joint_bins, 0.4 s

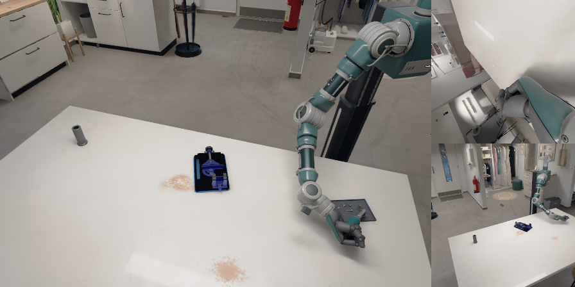R joints -2 32 8 66 121 -49 54, 540 -354 98, 65 67 34, 52 -7 -85, 0, tips 34 65 101, 20 39 66, 5 36 69, -9 30 67, -21 28 66. Torso joints 774. Base. Camera 874 -910 886, -73 16 -66, 21 98 0

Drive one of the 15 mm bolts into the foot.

125 126 129 131 128 131 127 0 129 128 129 128 128 128 128 128 128 128 128 128 128 128 128 128 128 128 128
